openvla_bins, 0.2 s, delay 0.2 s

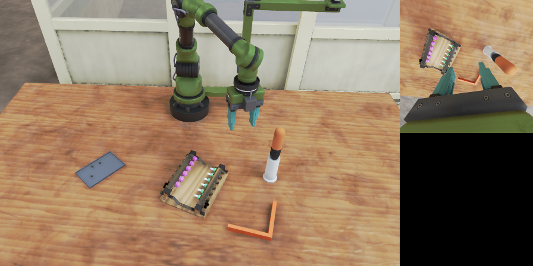R 126 -31 973, 0 74 67, 97 -17 18, 56. Camera 884, 0 -74 -68

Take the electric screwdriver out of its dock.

161 127 127 128 89 93 153
